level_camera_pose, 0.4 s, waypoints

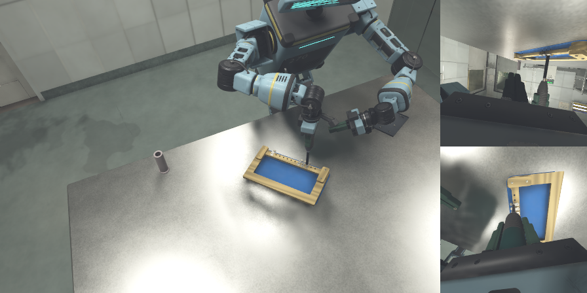R 220 1023 893, 1 100 -1, -39 -1 -92, 36. L 336 1094 1004, -93 35 3, -7 -10 -99, 2. Base. Camera 1197, -9 75 66, 99 12 0
R555756473501600499461499408036 L584774501407535503493490401002 B500500500

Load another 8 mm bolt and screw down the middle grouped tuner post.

R555757473501600499460499409000 L573774500405531502498500400000
